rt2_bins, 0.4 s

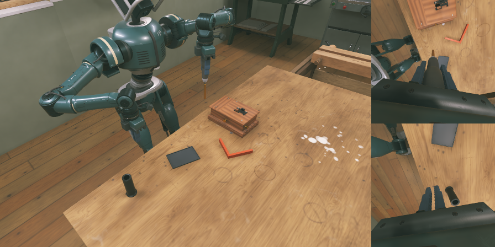R 370 -330 202, 1 0 -100, 100 0 1, 9. L 433 50 396, 0 -1 -100, 87 -49 0, 35. Base. Camera 1064 -694 905, -55 53 -65, 72 70 -5

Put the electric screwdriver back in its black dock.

0 128 128 128 128 128 128 234 128 128 128 128 128 128 254 128 86 128
